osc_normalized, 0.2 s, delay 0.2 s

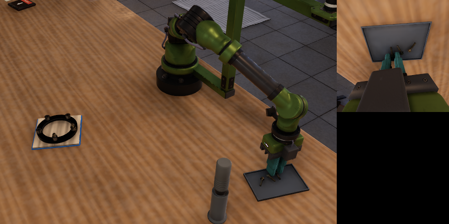R 40 506 19, 1 -1 -100, 97 -22 1, 14. Camera 685 932 802, -44 -64 -63, -83 56 0

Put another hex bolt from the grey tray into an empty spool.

[0.000, 0.000, 0.000, 0.000, 0.000, 0.000, 1.00]
